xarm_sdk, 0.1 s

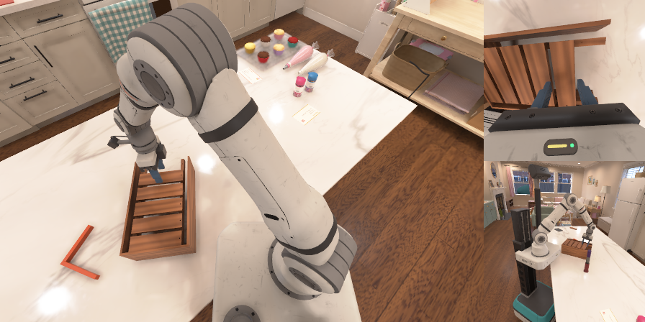R 337 428 136, -18 -3 -98, 97 13 -18, 50. Base. Head 0 58. Camera -7 150 759, 53 0 -85, 0 -100 0
arm.set_servo_cartesian([336.7, 427.9, 136.1, -169.7, 0.2, 97.8])
arm.set_gripper_position(383)
base.move(0.0, 0.0, 0.0)
head.move(0.1, 57.9)

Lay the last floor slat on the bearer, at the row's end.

arm.set_servo_cartesian([343.5, 410.0, 165.9, -171.2, 0.4, 97.8])
